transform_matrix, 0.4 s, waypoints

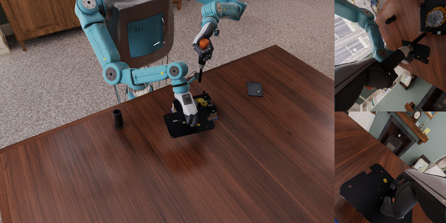R 614 -94 892, 0 2 -100, 97 -26 -1, 13, tips 18 27 107, 18 65 109, 7 45 63. L 553 41 1120, 95 -16 -27, 23 94 24, 0, tips 37 -65 102, 19 -34 73, 5 -34 72. Base. Camera 1161 -578 1698, -58 39 -72, 56 83 0
right matrix: 0.262 0.965 -0.001 0.614 0.965 -0.262 0.017 -0.094 0.016 -0.005 -1.000 0.892; gripper: 0.013; thumb: 0.018 0.027 0.107; index: 0.018 0.065 0.109; middle: 0.007 0.045 0.063
left matrix: -0.219 0.232 0.948 0.553 0.292 0.942 -0.163 0.041 -0.931 0.241 -0.274 1.120; gripper: 0.000; thumb: 0.037 -0.065 0.102; index: 0.019 -0.034 0.073; middle: 0.005 -0.034 0.072
base: 0.000 0.000 0.000

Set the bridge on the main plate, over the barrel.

right matrix: 0.261 0.965 0.003 0.611 0.965 -0.261 0.013 -0.091 0.013 -0.001 -1.000 0.896; gripper: 0.000; thumb: 0.019 0.045 0.098; index: 0.021 0.046 0.098; middle: 0.007 0.044 0.063
left matrix: -0.221 0.233 0.947 0.549 0.290 0.943 -0.164 0.044 -0.931 0.239 -0.276 1.122; thumb: 0.035 -0.071 0.097; index: 0.022 -0.046 0.055; middle: 0.006 -0.043 0.052
base: -0.062 0.068 0.004
